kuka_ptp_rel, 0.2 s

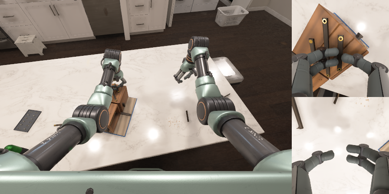R joints 48 0 56 4 -105 -117, 640 -219 204, -3 7 -100, -47 88 8, 22, tips 0 -20 130, 12 19 131, -12 19 131. L joints 43 -9 54 -13 -100 120, 618 183 152, -4 11 -99, 43 -89 -11, 5, tips 0 11 129, 12 -11 131, -12 -11 130. Torso joints 796. Base. Head 0 56. Camera 127 0 785, 56 0 -83, 0 -100 0

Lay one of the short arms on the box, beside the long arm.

R: GRIP(22.4)
L: PTP_REL {A1 0.13, A2 -0.07, A3 -0.84, A4 -0.01, A5 0.68, A6 0.21}
L: GRIP(0.0)
